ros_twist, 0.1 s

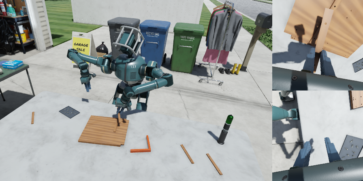R 359 -253 160, 0 14 -99, 99 16 2, 34. L 494 68 96, -2 -35 -94, 47 -83 30, 14. Base. Camera 1507 449 930, -83 -21 -51, -27 96 4

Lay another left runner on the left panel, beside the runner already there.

right_twist: {linear: {x: -0.012, y: -0.036, z: -0.003}, angular: {x: -0.21, y: 0.04, z: -0.02}}
right_gripper: {position: 0.034}
left_twist: {linear: {x: 0.041, y: 0.024, z: -0.048}, angular: {x: 0.76, y: -0.19, z: -0.66}}
left_gripper: {position: 0.000}
cmd_vel: {linear: {x: 0.000, y: 0.000}, angular: {z: 0.00}}
